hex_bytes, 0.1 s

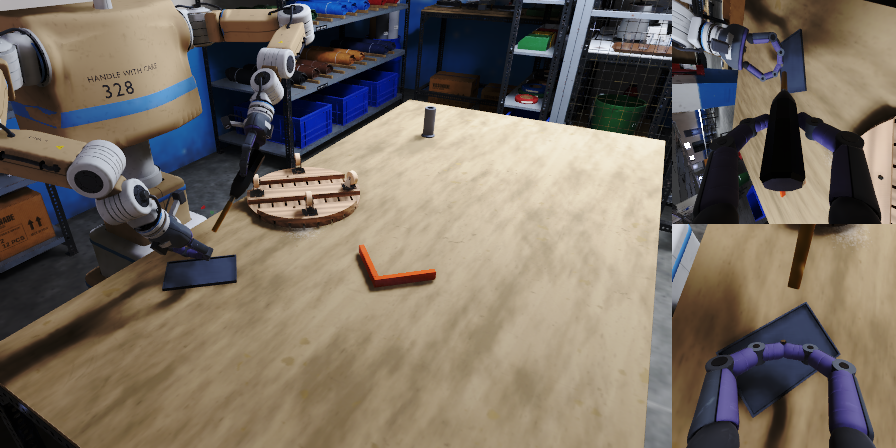R -288 569 820, 30 82 49, 91 -10 -39, 0, tips 0 -7 130, 0 4 131. L -205 449 969, -17 63 -76, -5 76 64, 26, tips 0 21 145, 0 -21 146. Base. Camera 606, 0 51 86, 100 0 0

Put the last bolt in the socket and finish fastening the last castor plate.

7FC8007FE800800800FFF80080E7F48007F37F38127FC85B8118177FAE9D800800800800800800800800800
